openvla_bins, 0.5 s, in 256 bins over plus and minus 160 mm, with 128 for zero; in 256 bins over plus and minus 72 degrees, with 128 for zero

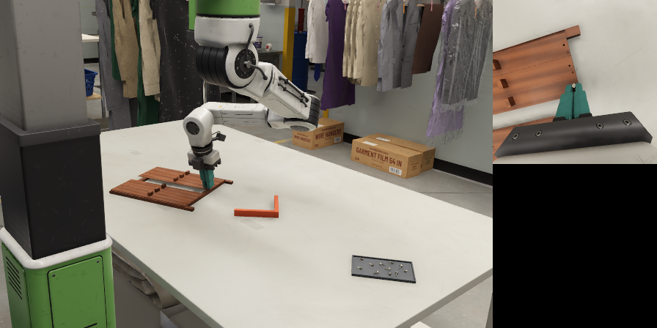R -125 63 1739, 10 85 52, 87 18 -46, 6. Base. Camera 644, 3 -95 -32

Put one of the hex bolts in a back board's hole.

128 130 129 128 128 128 1 128 128 128
